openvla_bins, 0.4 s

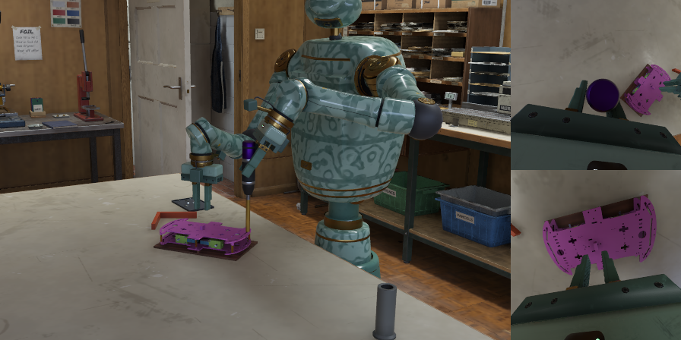R -152 101 1788, -1 98 22, 93 9 -37, 22. L -21 -1 1464, -56 82 12, -15 -23 96, 31. Base. Camera 626, 1 -97 -23

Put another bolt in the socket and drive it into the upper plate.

128 126 127 128 128 128 51 128 128 128 128 128 128 50 128 128 128
